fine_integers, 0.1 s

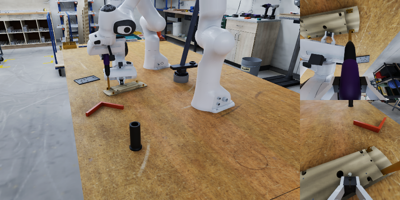R 400 -17 39, 14 83 -55, 99 -17 1, 2. L 481 -6 207, 4 -42 -91, 100 8 0, 34. Camera 692 1173 509, -33 -84 -44, -93 37 0
40030,-1746,3895,-17736,-15061,-9668,176,48140,-551,20687,18900,20532,-4175,3421

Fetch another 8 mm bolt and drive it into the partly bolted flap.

40013,-1749,3698,-17769,-15062,-9637,1,48140,-554,20232,18911,20551,-4141,12
